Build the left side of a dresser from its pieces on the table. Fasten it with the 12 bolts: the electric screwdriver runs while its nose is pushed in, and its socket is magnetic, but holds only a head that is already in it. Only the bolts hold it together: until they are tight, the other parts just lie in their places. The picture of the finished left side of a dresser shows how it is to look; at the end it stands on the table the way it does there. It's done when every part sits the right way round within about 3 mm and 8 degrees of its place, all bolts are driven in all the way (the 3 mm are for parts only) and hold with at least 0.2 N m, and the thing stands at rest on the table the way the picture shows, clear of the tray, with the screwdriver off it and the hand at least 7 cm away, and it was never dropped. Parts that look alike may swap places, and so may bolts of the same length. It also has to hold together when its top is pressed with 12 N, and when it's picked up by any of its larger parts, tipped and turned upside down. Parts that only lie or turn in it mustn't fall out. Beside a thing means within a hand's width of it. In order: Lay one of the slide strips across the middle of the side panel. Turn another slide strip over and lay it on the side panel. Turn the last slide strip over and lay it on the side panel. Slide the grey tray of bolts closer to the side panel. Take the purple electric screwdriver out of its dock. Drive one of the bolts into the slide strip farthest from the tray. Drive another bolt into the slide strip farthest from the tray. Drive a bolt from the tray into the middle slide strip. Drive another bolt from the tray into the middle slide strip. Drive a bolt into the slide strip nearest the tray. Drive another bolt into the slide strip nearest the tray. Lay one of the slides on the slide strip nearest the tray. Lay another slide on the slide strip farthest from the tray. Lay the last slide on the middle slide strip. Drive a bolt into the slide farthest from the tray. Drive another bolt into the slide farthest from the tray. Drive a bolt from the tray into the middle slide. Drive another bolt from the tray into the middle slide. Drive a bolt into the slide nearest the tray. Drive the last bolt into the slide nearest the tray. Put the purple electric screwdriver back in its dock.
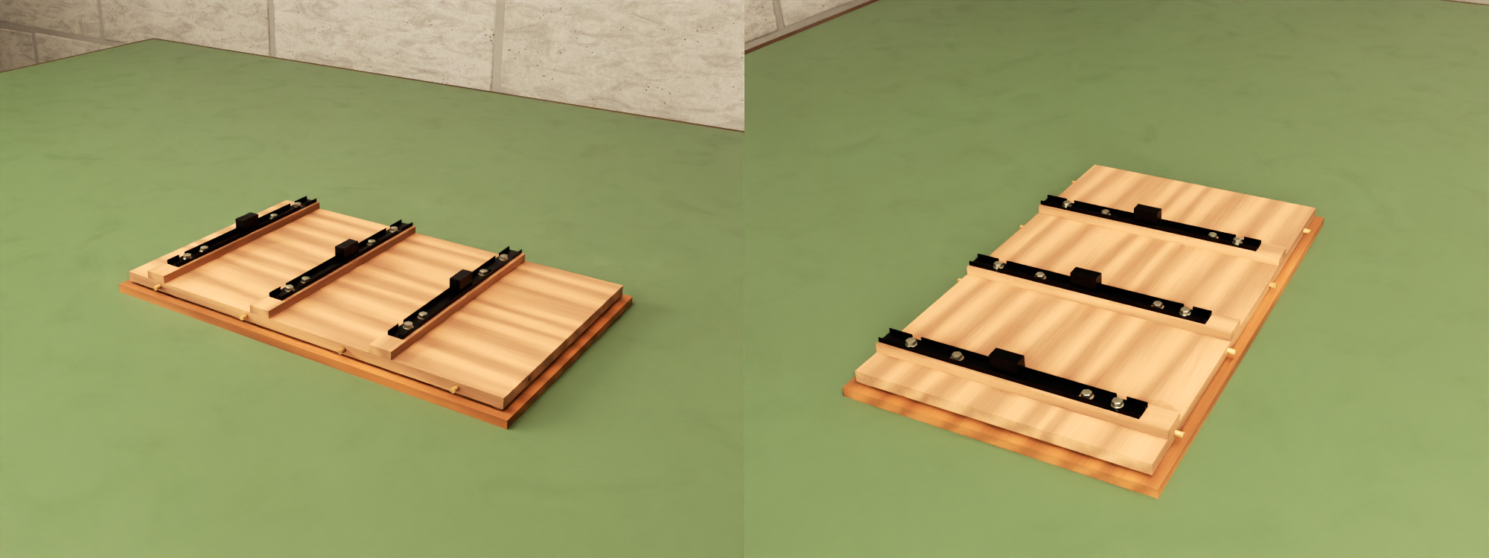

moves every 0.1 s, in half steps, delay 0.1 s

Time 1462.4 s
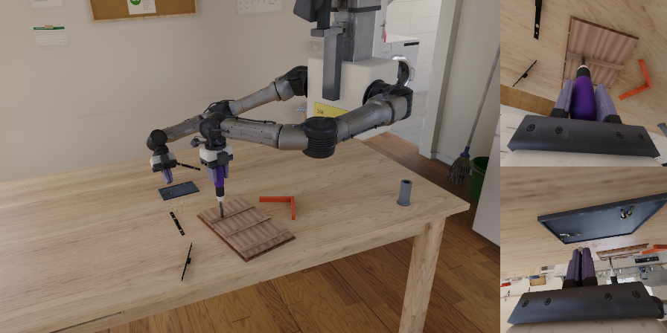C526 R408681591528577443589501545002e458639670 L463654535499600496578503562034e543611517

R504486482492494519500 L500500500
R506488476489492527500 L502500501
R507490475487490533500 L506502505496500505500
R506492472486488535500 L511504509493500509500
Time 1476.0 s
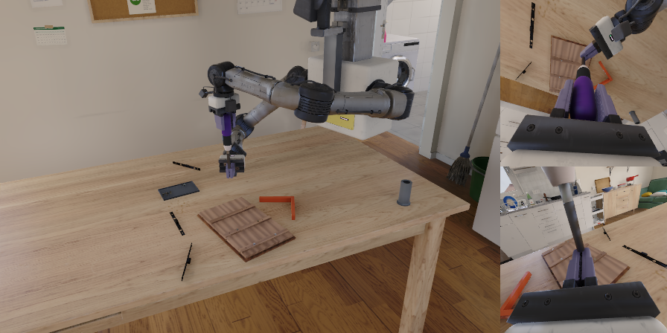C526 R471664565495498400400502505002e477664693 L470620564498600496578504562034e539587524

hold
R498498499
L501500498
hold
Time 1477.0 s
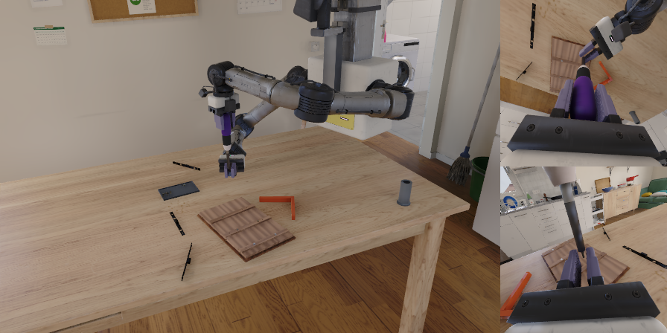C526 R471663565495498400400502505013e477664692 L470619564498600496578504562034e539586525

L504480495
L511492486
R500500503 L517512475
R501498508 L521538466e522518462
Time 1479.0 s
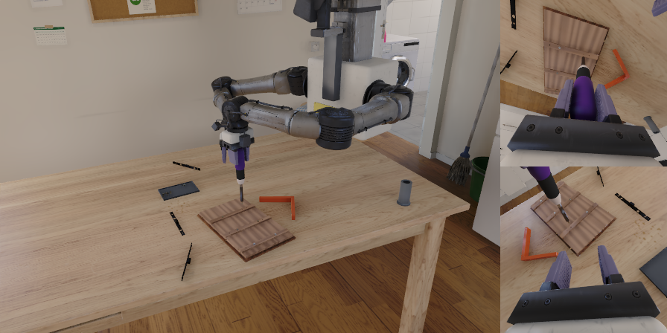C526 R472660587497563423400502506046e458617700 L481645546498600496578504562034e552601506

R501498511540500498500
R501496511540500498500 L500498500
R502494514538500497500
R502494514538500497500
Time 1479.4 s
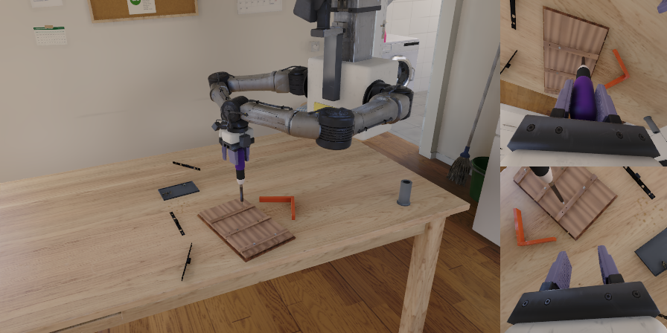C526 R472659590498583444400502507046e455610693 L481645546498600496578504562034e552601506

R501494516540500498500
R501494516540500498500
R502494514540500498500
R502494514540500498500
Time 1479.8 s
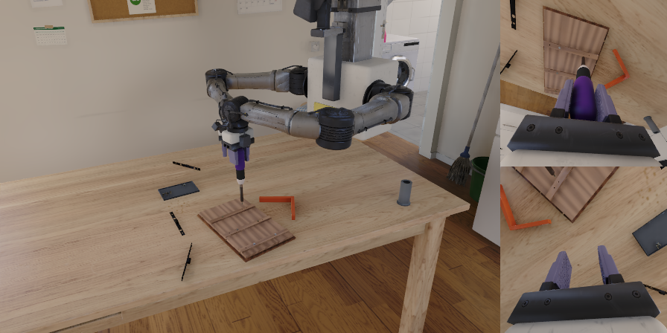C526 R473657594500595470400502507046e453605684 L481645546498600496578504562034e552601506

R500492513537500498500e494470452
R500492510531500499500
R500494510526500500500
R501496508518500499500
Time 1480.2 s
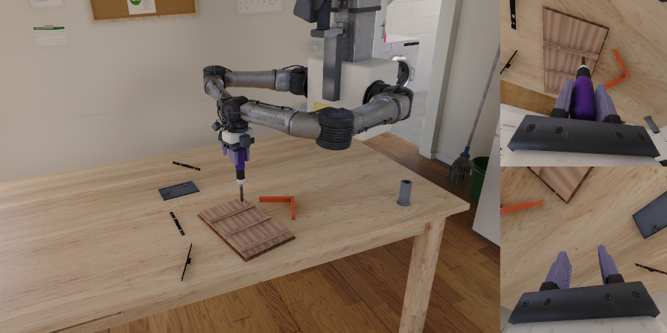C526 R473655596501600494400501507046e452600676 L481645546498600496578504562034e552601506

R500498503511500499500
hold
hold
hold
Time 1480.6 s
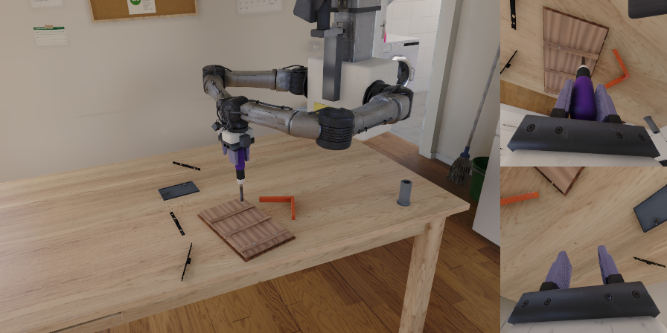C526 R473655597502600499400502507046e452599674 L481645546498600496578504562034e552601506

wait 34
L500500500
L500502503
L500506503
L500508500
L500508500
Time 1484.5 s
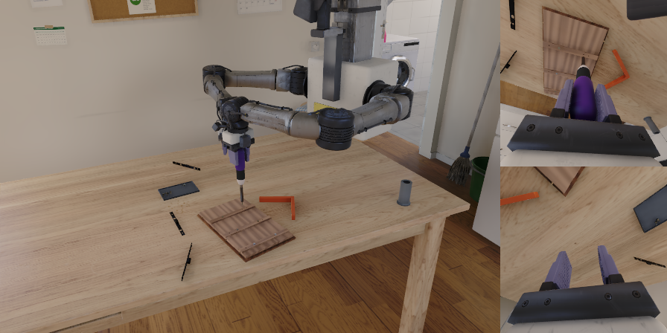C526 R473655597502600499400502507046e452599674 L481646547498600496578504562034e552602506

R500500500 L500508500
L500508500
L500508500
L498508499
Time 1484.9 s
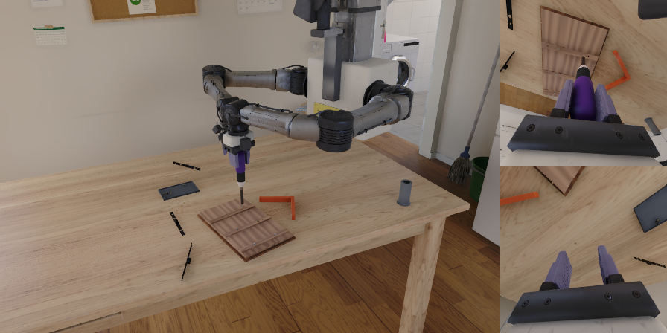C526 R473655597502600499400502507046e452599674 L481648547498600496578504562034e552603506

L498506499
L500506500
L500506500
L500506500
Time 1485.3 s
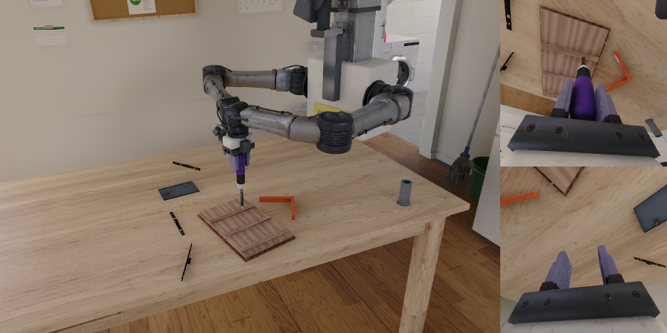C526 R473655597502600499400502507046e452599674 L481650547498600496578504562034e552604506

L500506500
L500506500
L500506500
L500504500
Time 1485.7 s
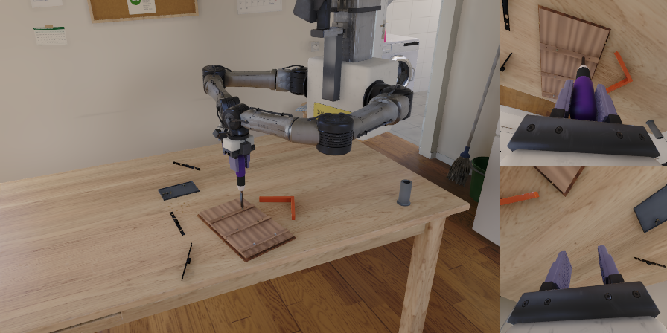C526 R473655597502600499400502507046e452599674 L481651547498600496578504562034e552605506

L500504500
Le500494500
hold
hold
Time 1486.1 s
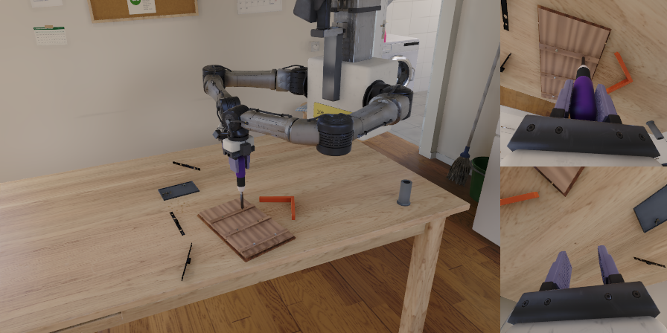C526 R473655597501600499400502507046e452599674 L481652547498600496578504562034e552604506

hold
hold
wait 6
L501504498
L501506498
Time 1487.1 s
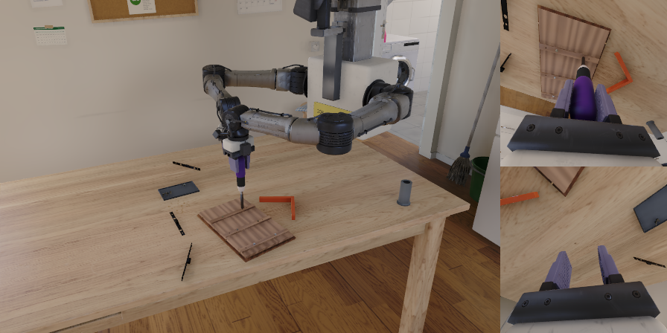C526 R473655597501600499400502507046e452599674 L481652547498600496578504562034e552605506

L500508500
L500508500
hold
hold
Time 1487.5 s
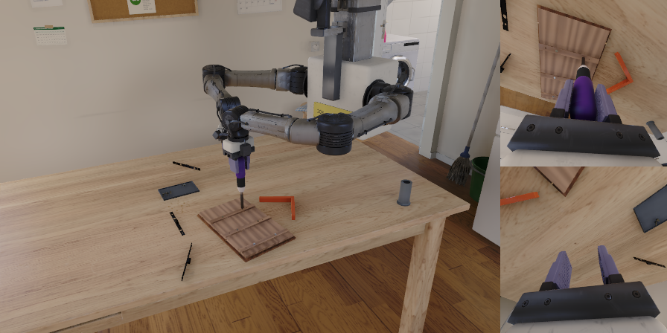C526 R473655597501600499400502507046e452599674 L481653547498600496578504562034e552605506

L501508498
hold
hold
hold
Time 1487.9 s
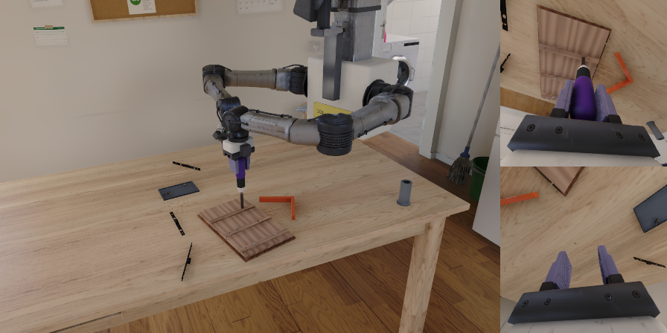C526 R473655597501600499400502507046e452599674 L481653547498600497578504562034e552605506

hold
hold
hold
Le500544503
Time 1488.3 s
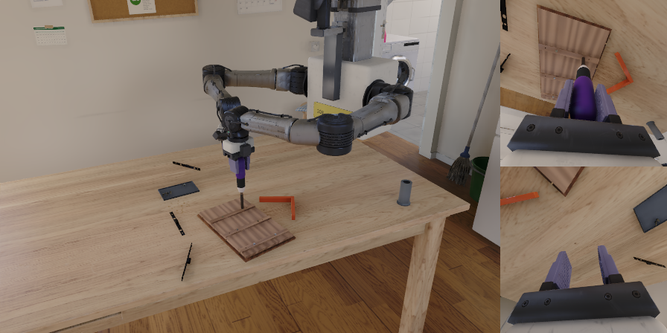C526 R473655597501600499400502507046e452599674 L481653547498600497578504562034e552605506

L502508501
hold
L501506498
hold
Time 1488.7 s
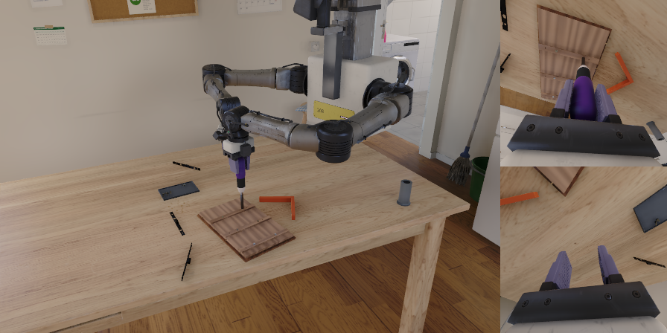C526 R473655597501600499400502507046e452598674 L481653547498600496578504562034e552610507

L500508500
hold
hold
hold
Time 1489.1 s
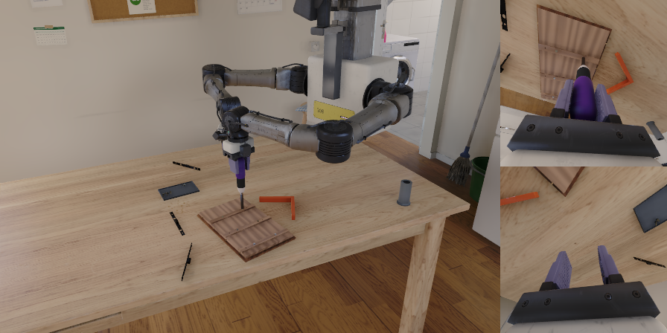C526 R473655597501600499400502507046e452598674 L481653547498600496578504562034e552610507

L501508498
hold
hold
L502508501
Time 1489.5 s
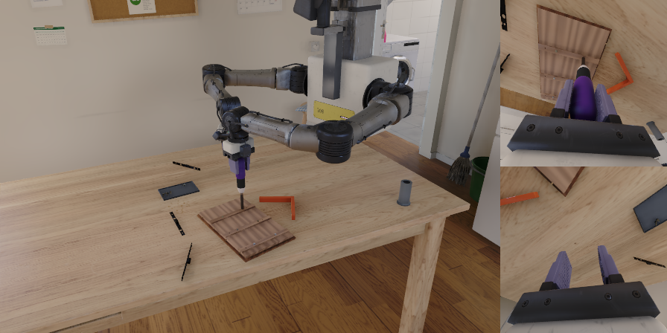C526 R473655597501600499400502507046e452598674 L481653547498600497578504562034e552611507

hold
L500510500
hold
hold
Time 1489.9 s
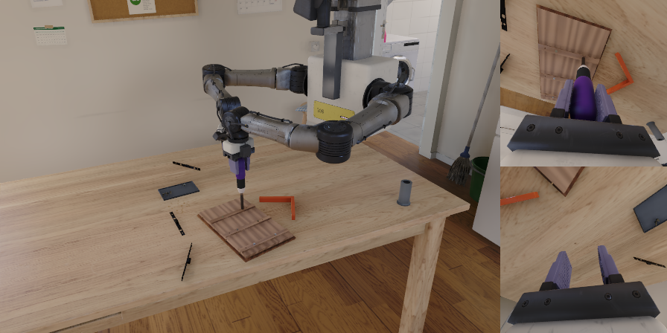C526 R473655597501600499400502507046e452598674 L481654547498600496578504562034e552611507

hold
L503508500
hold
hold
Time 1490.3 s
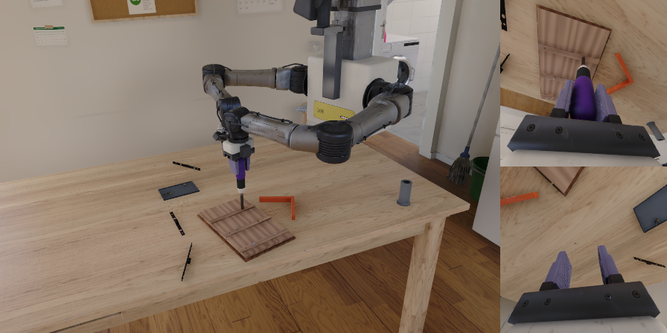C526 R473655597501600499400502507046e452598674 L481654547498600496578504562034e552611507

L500510500
hold
hold
hold
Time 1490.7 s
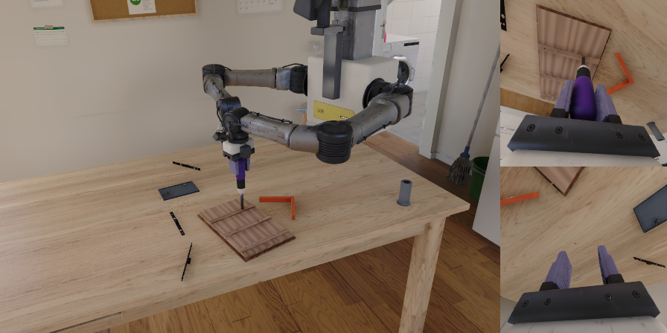C526 R473655597501600499400502507046e452598674 L481654547498600496578504562034e552611507

hold
hold
L501510498
hold
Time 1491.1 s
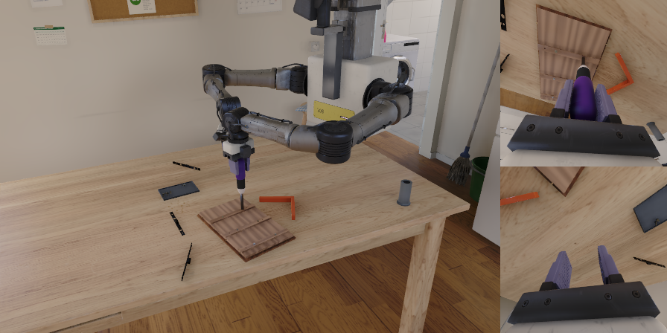C526 R473655597501600499400502507046e452598674 L481654547498600496578504562034e552611507

hold
hold
hold
hold
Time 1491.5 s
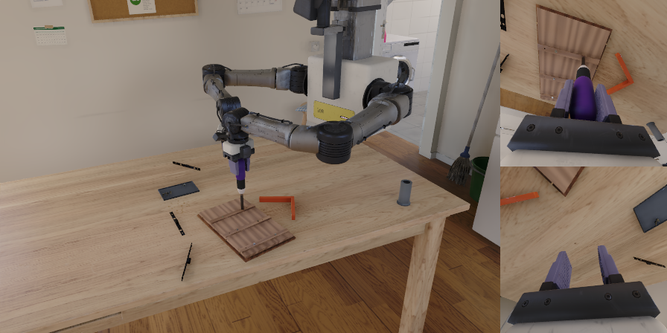C526 R473655597501600499400502507046e452598674 L481654547498600497578504562034e552611507

hold
hold
hold
hold
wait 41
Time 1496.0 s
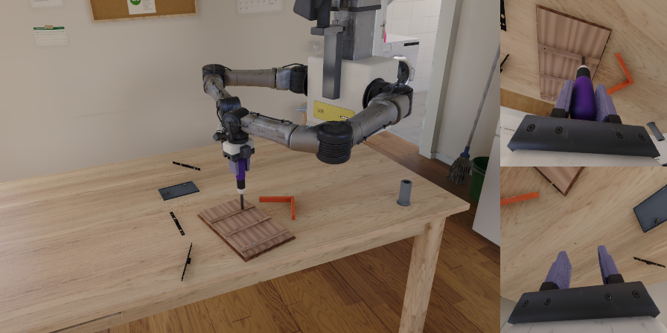C526 R473655597501600499400502507046e452598674 L481654547498600497578504562034e552611507

hold
hold
hold
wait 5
L502506501
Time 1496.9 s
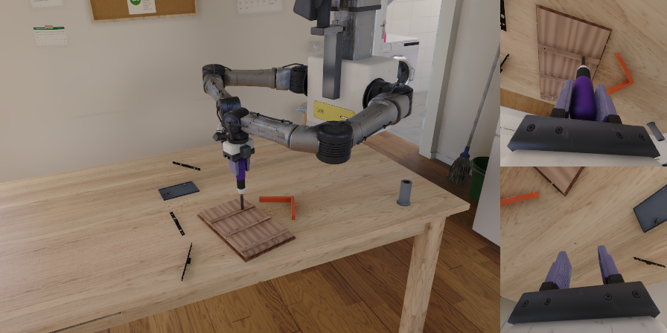C526 R473655597501600499400502507046e452598674 L481654547498600497578504562034e552611507

hold
L503504500
L503502500
L503500500
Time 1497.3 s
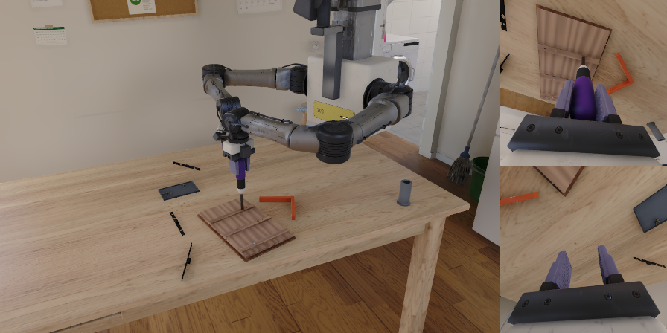C526 R473655597501600499400502507046e452598674 L481654547498600496578504562034e552611507

L502502497500500500500
L506502492506500502500
L508504486509500507500
L515504481513500510500
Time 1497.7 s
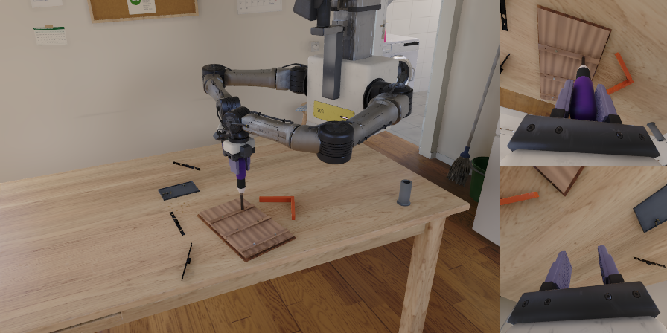C526 R473655597501600499400502507046e452598674 L481653546496600499578504562034e555612504

L521504476517500514500
L522506472521502516500
L522510469521502516500
L519510472519500515500
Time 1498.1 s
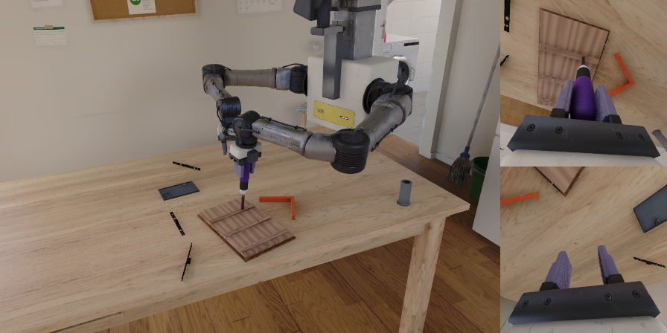C526 R473655597502600498400502507046e452598674 L485654540485598513578503562034e566617496

L518510476516500512500
L514506483511500509500
L509502489506500505500
L505492494
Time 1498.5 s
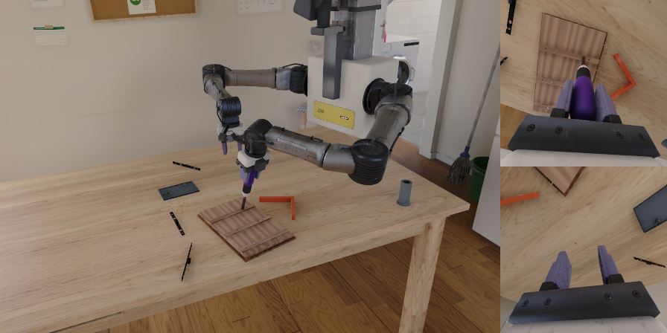C526 R473655597502600499400502507046e452598674 L488656536477594525578503563034e574622492

L504480495
L501470496500500500500
L501466496
L501468496
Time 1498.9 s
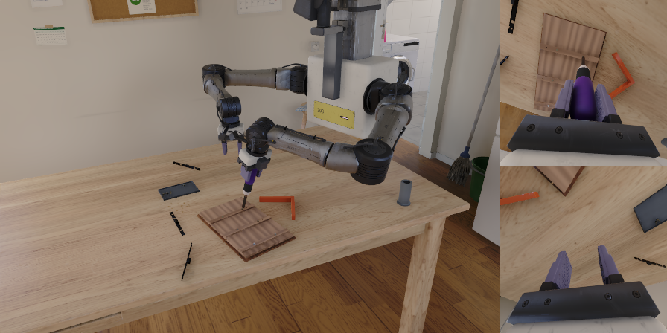C526 R473655597502600499400502507046e452598674 L489652535477594525578503563034e574619492

L501476498
L501486498
hold
L498498499
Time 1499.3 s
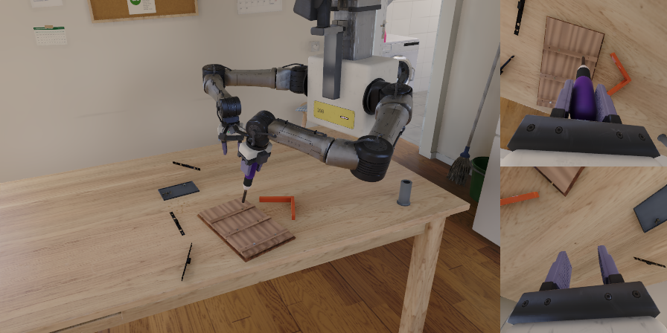C526 R473655597501600499400502507046e452598674 L489648535477594525578503563034e574618492

hold
hold
hold
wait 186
R498502503 L501496498
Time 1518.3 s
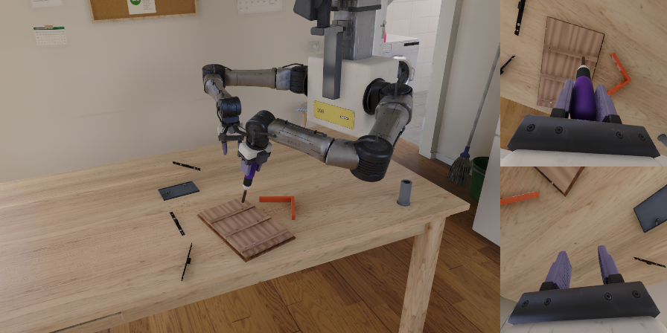C526 R473655597502600499400502507046e452598674 L489648535477594525578503563034e574618492

R491506508500496500500 L506492492498500499500
R482510516500490500500 L514488485495500496500
R465516531500484500500 L523480470492500494500e516472489
R452524546500476500500 L532474456487500490500
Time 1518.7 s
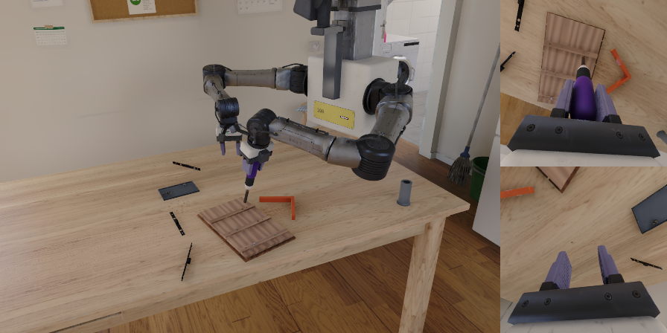C526 R469657601502600499400502500046e452599678 L492645532479595521578503563034e576615490

R439532559500470500500 L540468445484500488500
R433534567500466500500 L548466441481500485500
R430528567499466502500 L549462437481500485500
R431528566500464500500 L546462437481500485500
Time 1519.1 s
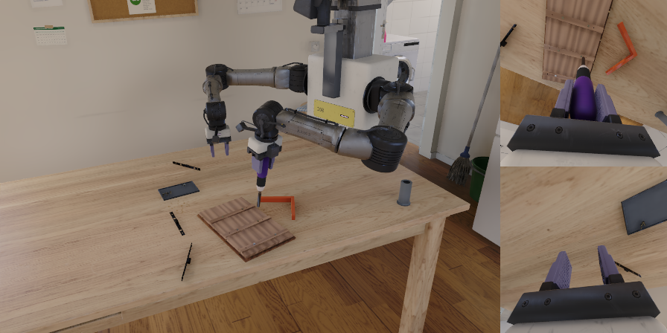C526 R455664614502600499403502477046e455603693 L502638519489599508578503562034e582607487

R431528566500464500500 L541466444483500486500
R428528566502464501500 L537472455486500489500
R428526566500464503500 L526480470489500491500
R431524563499464502500 L515484481494500495500
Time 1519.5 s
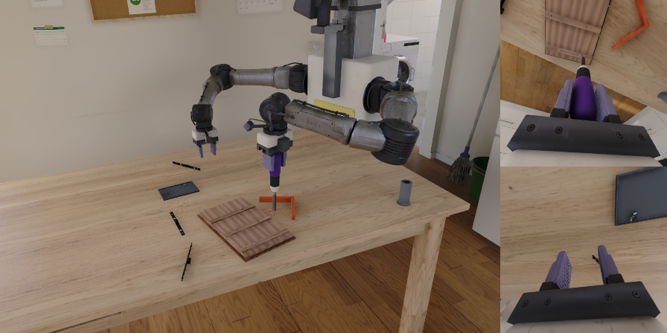C526 R439670628502600499413502451046e459605704 L510632509497600498578504562034e587602485

R432526564500464500500 L506490492497500498500
R432530564500466500500
R432534561500466500500
R435534558502466501500e504504511
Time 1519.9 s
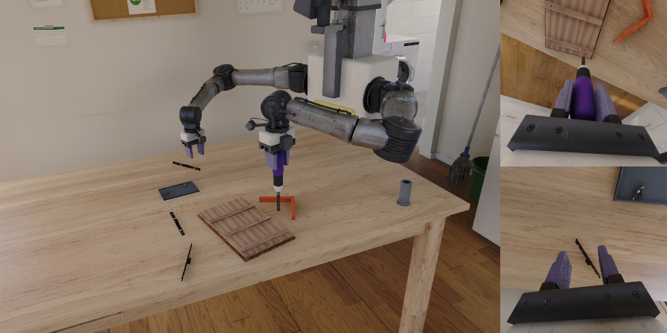C526 R424676642503600500428502431046e462607710 L511631508498600496579504562034e587602485

R442528551500468503500 Le500494500
R450520545499472502500e504504505
R463514535500480500500
R477514523502488501500
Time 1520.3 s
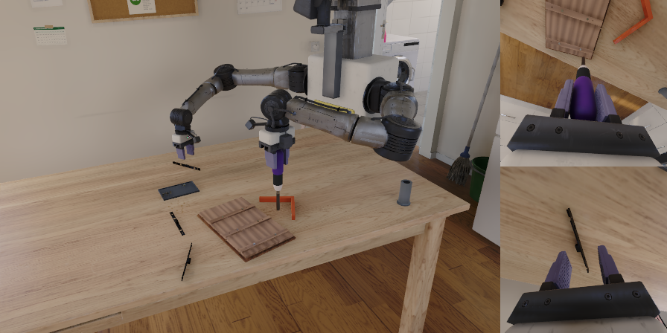C526 R413681652503600500443502418046e462608710 L511631508498600496579504562034e587601485

R490504510
hold
hold
hold
hold
